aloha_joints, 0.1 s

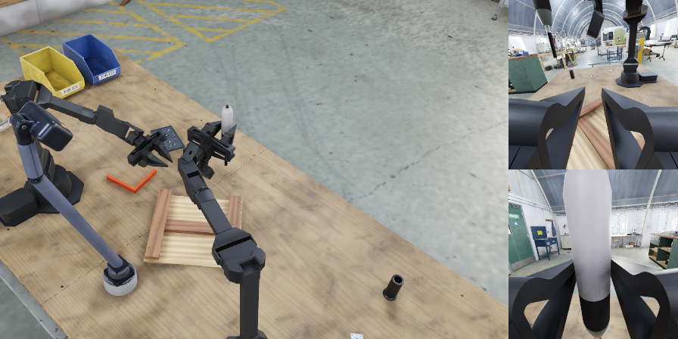R joints 71 10 76 -92 62 -94, 394 -52 447, 99 15 6, 15 -99 1, 32. L joints 40 -10 129 109 48 46, 283 96 266, 8 -99 -11, -98 -6 -17, 20. Camera -453 -778 1339, 59 43 -69, 66 -74 10
[0.696, -0.175, 2.251, 1.900, 0.846, 0.810, 0.30, 1.241, 0.174, 1.323, -1.598, 1.090, -1.637, 0.49]

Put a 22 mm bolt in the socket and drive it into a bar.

[0.686, -0.131, 2.153, 1.805, 0.829, 0.647, 0.29, 1.147, 0.082, 1.466, -1.645, 1.017, -1.564, 0.34]
